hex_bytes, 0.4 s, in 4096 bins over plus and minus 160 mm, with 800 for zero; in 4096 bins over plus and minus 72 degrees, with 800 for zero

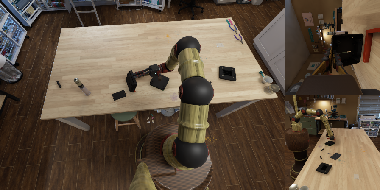R -52 806 519, -94 -1 -33, -1 100 0, 2. Base. Camera 958, 0 91 41, 100 0 0

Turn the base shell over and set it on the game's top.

7E3664607643A32852FF2800800800
